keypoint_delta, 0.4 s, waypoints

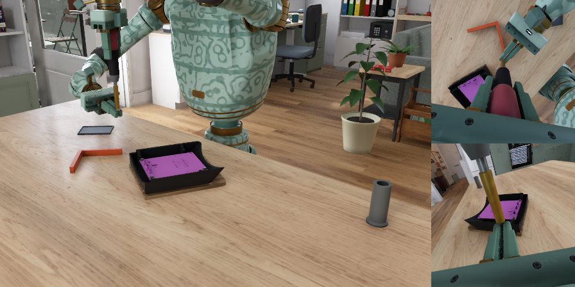R -298 387 1238, 67 24 -71, -73 0 -69, 4. L -294 211 1233, -1 100 0, 37 0 93, 34. Base. Camera 1284, 0 37 93, 100 0 0

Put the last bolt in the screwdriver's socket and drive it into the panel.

R500499500497498497504498503 L500504501497499490505499508
